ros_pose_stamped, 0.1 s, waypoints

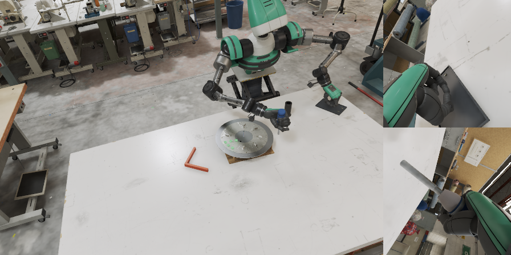R 765 -197 184, 95 6 -30, -6 100 3, 0, tips 35 64 103, 20 37 69, 5 36 69, -9 32 64, -22 30 62. L 518 255 14, 1 13 -99, -96 -29 -4, 0, tips 17 -39 106, 19 -51 108, 7 -45 63, -10 -43 56, -22 -42 51. Base. Camera 1561 -770 1064, -75 12 -66, 26 96 -13
right_pose: {position: {x: 0.7650, y: -0.1967, z: 0.1844}, orientation: {x: -0.013, y: 0.807, z: 0.029, w: 0.590}}
right_gripper: {position: 0.0000}
right_thumb: {thumb_x: 0.0352, thumb_y: 0.0640, thumb_z: 0.1025}
right_index: {index_x: 0.0200, index_y: 0.0373, index_z: 0.0689}
right_middle: {middle_x: 0.0051, middle_y: 0.0361, middle_z: 0.0686}
right_ring: {ring_x: -0.0091, ring_y: 0.0315, ring_z: 0.0641}
right_little: {little_x: -0.0216, little_y: 0.0301, little_z: 0.0619}
left_pose: {position: {x: 0.5182, y: 0.2553, z: 0.0138}, orientation: {x: -0.803, y: 0.593, z: 0.035, w: 0.052}}
left_gripper: {position: 0.0000}
left_thumb: {thumb_x: 0.0175, thumb_y: -0.0389, thumb_z: 0.1060}
left_index: {index_x: 0.0191, index_y: -0.0514, index_z: 0.1078}
left_middle: {middle_x: 0.0066, middle_y: -0.0449, middle_z: 0.0629}
left_ring: {ring_x: -0.0101, ring_y: -0.0425, ring_z: 0.0560}
left_little: {little_x: -0.0217, little_y: -0.0415, little_z: 0.0511}
base: {forward: 0.0000, left: 0.0000, turn_left: 0.000}

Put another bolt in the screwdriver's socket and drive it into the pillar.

right_pose: {position: {x: 0.7677, y: -0.0920, z: 0.1418}, orientation: {x: 0.003, y: 0.866, z: 0.174, w: 0.468}}
right_thumb: {thumb_x: 0.0342, thumb_y: 0.0659, thumb_z: 0.1017}
right_index: {index_x: 0.0201, index_y: 0.0444, index_z: 0.0559}
right_middle: {middle_x: 0.0062, middle_y: 0.0431, middle_z: 0.0567}
right_ring: {ring_x: -0.0102, ring_y: 0.0415, ring_z: 0.0552}
right_little: {little_x: -0.0216, little_y: 0.0391, little_z: 0.0479}
left_pose: {position: {x: 0.5305, y: 0.2079, z: 0.0145}, orientation: {x: -0.549, y: 0.826, z: 0.048, w: 0.116}}
left_thumb: {thumb_x: 0.0183, thumb_y: -0.0438, thumb_z: 0.1035}
left_index: {index_x: 0.0204, index_y: -0.0463, index_z: 0.1047}
left_middle: {middle_x: 0.0065, middle_y: -0.0441, middle_z: 0.0635}
left_ring: {ring_x: -0.0097, ring_y: -0.0413, ring_z: 0.0570}
left_little: {little_x: -0.0209, little_y: -0.0405, little_z: 0.0522}
base: {forward: -0.0006, left: -0.0004, turn_left: 0.000}
